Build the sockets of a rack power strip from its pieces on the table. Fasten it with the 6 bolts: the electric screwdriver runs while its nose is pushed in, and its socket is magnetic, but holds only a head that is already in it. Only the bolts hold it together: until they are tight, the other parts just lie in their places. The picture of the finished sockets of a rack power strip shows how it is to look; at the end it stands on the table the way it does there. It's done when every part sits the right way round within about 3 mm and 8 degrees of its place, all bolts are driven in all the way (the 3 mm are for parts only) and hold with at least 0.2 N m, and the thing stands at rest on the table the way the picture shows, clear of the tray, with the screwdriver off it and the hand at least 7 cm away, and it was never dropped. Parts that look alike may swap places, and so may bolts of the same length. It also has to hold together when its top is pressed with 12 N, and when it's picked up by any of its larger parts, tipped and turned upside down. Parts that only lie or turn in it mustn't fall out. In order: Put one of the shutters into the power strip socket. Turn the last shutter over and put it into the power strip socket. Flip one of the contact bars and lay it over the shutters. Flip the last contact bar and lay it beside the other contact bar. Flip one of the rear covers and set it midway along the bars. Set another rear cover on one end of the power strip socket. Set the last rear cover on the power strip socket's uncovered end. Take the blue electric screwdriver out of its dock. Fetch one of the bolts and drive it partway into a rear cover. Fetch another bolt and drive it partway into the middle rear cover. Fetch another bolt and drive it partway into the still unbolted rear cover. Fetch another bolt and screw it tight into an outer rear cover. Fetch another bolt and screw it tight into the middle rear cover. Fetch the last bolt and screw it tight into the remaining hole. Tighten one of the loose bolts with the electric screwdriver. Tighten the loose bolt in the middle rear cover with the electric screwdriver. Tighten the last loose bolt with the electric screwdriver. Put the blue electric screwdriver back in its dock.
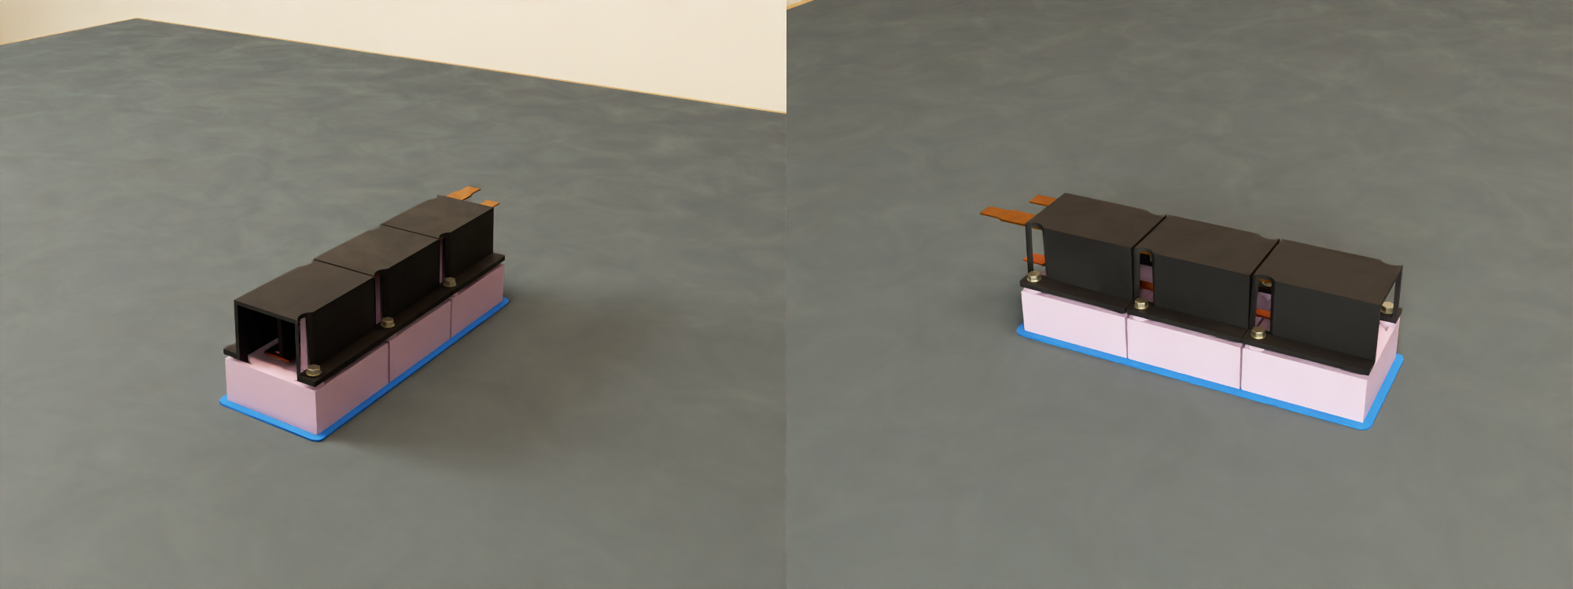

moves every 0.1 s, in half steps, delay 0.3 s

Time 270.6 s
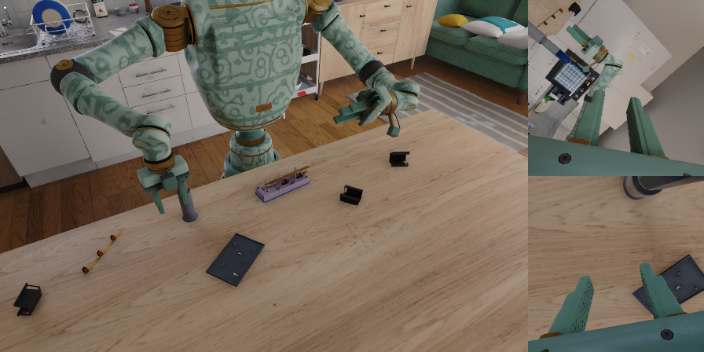C539 R430653411500600499585500552052e375581454 L540611447410500456522414454025e587624541

R420520486500538500500
R420524488500536500500
R418530490500536500500
R416530492500536500500
R414530496500536500500
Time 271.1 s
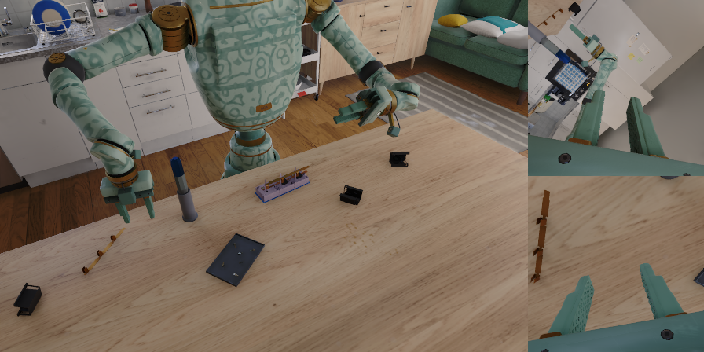C539 R408657405500600499598500519052e368578461 L540611447410500456522414454025e587624541

R412530498500536500500
R418534496500536500500
R426540496498532502500
R448542497498522502500
R476538499
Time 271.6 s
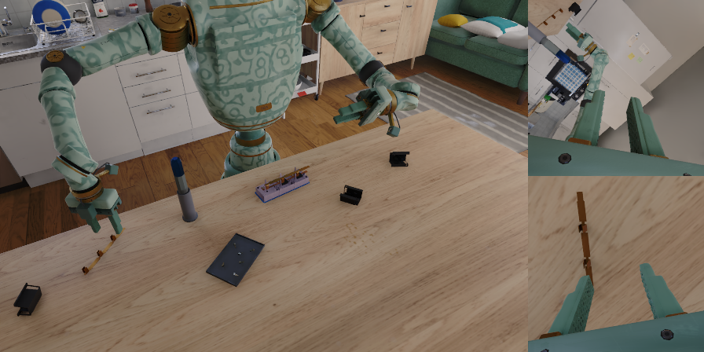C539 R385665404501600500599499485052e365578465 L540611447410500456522414454025e587624541

R494524498500502500500
R500510500
hold
hold
hold
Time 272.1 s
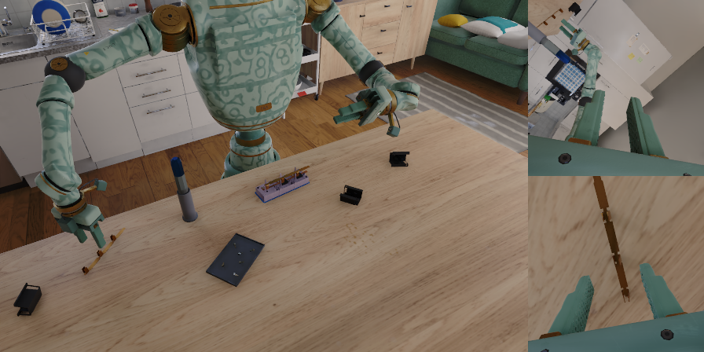C539 R374675403500600500595500469052e367582463 L540611447410500456522414454025e587624541

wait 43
R500504500500500500468
R500516502
R502530502
R502540504
R502544504
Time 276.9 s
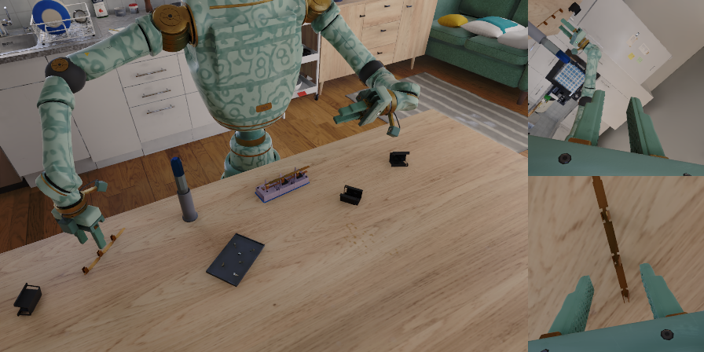C539 R374676403500600500595500469047e367582463 L540611447410500456522414454025e587624541

R500538502
R498528500
R498516498
R498508500
hold
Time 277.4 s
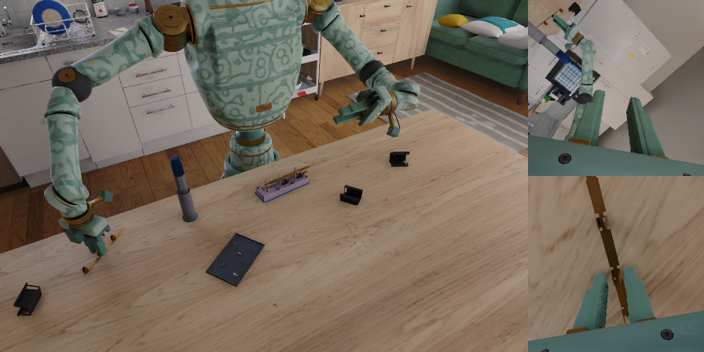C539 R375686403500600500595500469020e371588461 L540611447410500456522414454025e587624541

hold
R500498500500500500495
hold
hold
hold
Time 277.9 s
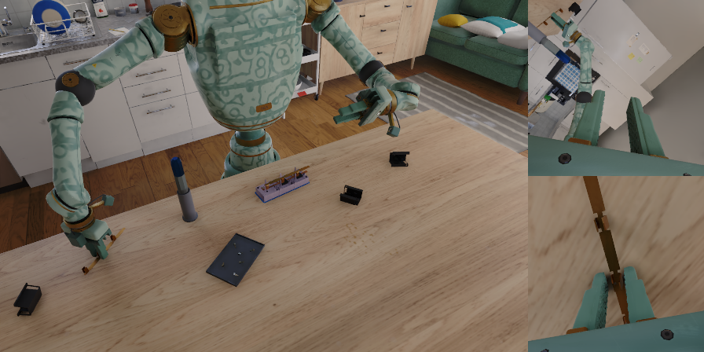C539 R374688403500600500595500469020e372590460 L540611447410500456522414454025e587624541

R500500502500500500497
hold
R500500500
R500498500500500500488
hold
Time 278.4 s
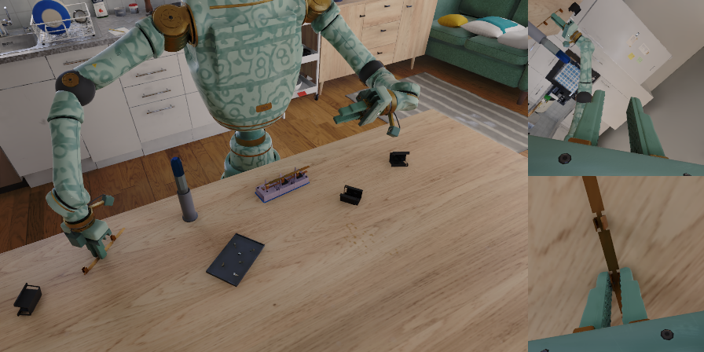C539 R374688403500600500595500469012e372590460 L540611447410500456522414454025e587624541

hold
hold
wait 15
Re496510508
Re494518514
Re494520514
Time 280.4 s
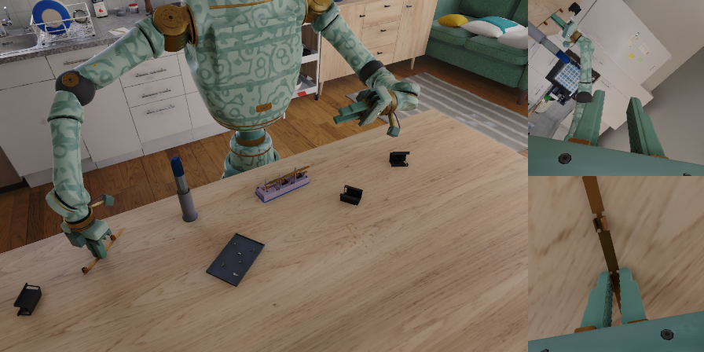C539 R374688403500600500595500469010e372590460 L540611447410500456522414454025e587624541

R500500500e496520514
Re498520514
Re498520514
Re500524514
Re500526516
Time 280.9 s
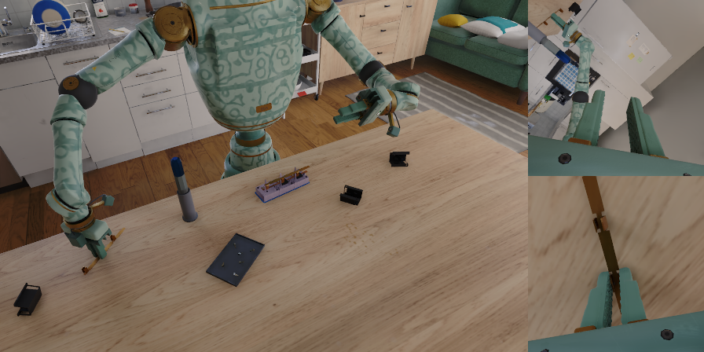C539 R374688403500600500595500469010e371594463 L540611447410500456522414454025e588624541

Re502528516
Re504530518
Re506534518
Re510536518
Re512538518
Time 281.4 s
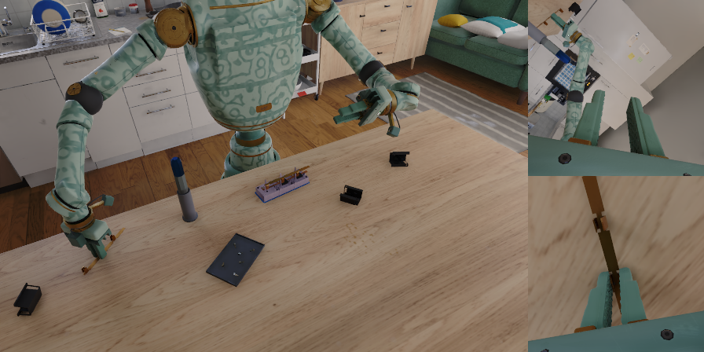C539 R374688403500600500595500469010e371600467 L540611447410500456522414454025e587624541

Re518540516
Re522542515
R500496500e520536514 L498500502496500498508
R500486500 L496502506490502494500
R500470500 L492504512482502492500
